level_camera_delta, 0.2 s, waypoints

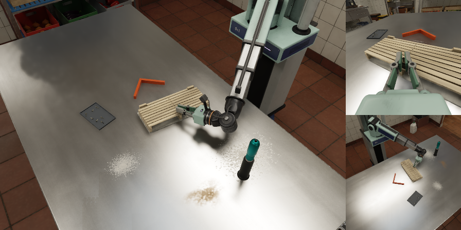R 31 925 854, -85 16 50, 52 5 86, 6. Base. Camera 987, 0 75 66, 100 0 0

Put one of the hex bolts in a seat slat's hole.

R500503501500500500494
